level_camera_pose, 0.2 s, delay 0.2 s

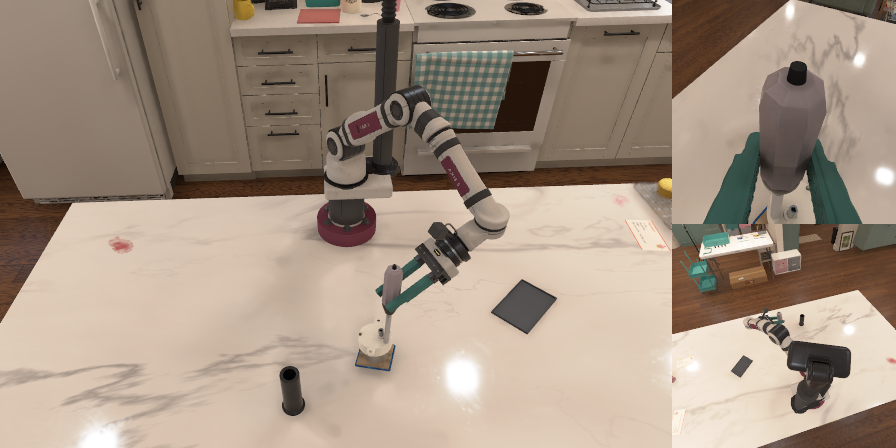R 84 737 657, -80 51 -32, -37 0 93, 32. Camera 964, -1 64 77, 100 2 0
R521684414420551468463500593032

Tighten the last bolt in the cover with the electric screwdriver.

R521686414420551468463500593000
